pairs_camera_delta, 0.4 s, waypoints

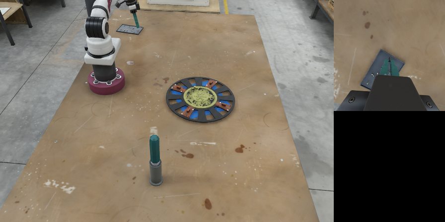R -181 -531 1667, 18 71 68, 17 66 -73, 6. Camera 1563, 0 -72 -69

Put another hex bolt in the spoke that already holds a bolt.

position x=+60 y=+79 z=-103 rotation rx=-20.1 ry=-7.0 rz=-6.3 grip=-6
